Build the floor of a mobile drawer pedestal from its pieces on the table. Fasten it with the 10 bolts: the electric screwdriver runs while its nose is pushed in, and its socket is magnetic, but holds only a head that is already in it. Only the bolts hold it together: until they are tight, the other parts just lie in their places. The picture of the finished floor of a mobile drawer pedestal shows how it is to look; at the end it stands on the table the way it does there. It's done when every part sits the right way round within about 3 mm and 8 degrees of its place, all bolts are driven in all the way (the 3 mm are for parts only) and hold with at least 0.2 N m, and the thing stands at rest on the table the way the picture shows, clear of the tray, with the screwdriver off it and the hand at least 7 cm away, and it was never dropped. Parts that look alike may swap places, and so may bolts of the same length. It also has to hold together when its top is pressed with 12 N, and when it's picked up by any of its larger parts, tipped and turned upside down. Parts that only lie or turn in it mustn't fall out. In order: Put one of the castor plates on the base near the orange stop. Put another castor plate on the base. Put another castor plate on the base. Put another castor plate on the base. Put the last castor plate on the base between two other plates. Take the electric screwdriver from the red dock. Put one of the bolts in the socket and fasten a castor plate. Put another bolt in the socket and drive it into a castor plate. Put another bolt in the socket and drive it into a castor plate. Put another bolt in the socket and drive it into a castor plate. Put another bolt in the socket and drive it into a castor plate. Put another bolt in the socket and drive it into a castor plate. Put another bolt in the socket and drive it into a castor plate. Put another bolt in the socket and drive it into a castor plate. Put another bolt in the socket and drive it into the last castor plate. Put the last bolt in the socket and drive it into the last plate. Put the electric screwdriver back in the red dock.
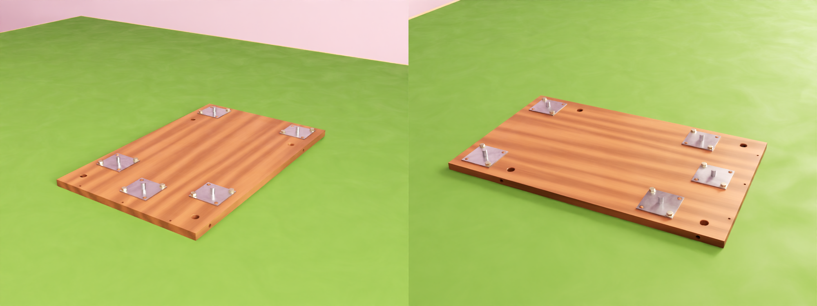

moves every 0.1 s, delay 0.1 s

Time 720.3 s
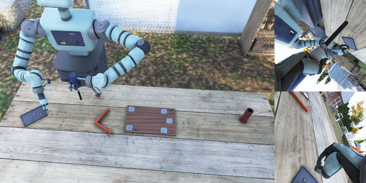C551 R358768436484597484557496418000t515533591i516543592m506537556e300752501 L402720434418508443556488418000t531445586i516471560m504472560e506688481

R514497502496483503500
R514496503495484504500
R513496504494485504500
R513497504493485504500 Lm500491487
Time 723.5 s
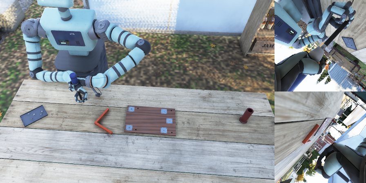C551 R409760438499520402600499499000t515533590i516543591m506537556e324763508 L402720434418508443556488418000t531445586i516471560m505472560e506688481

hold
Lm499491487
Ri500498498
Lt498492495
Ri500498499
Rt500501500m499500501
hold
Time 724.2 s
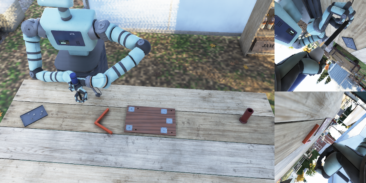C551 R409760438499520402600499499000t515534590i516543591m506537556e324763508 L402720434418508443556488418000t531445586i516471560m504472560e506688481

hold
Rm500500501
hold
Ri500499499
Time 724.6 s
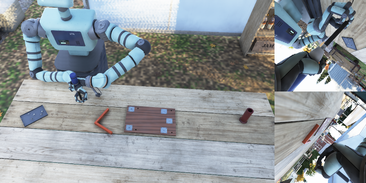C551 R409760438499520402600499499000t515533590i516543592m505536557e324763508 L402720434418508443556488418000t531445586i516471560m504472560e506688481

Lm500491486
hold
hold
Lm501491487
Rm500500501
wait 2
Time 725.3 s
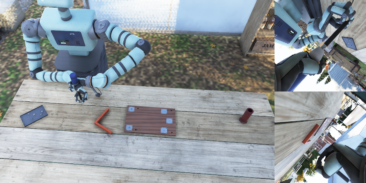C551 R409760438499520402600499499000t515534590i516543591m505536558e324763508 L402720434418508443556488418000t531445586i516471560m505472560e506688481

Lm500491487
hold
hold
hold
hold
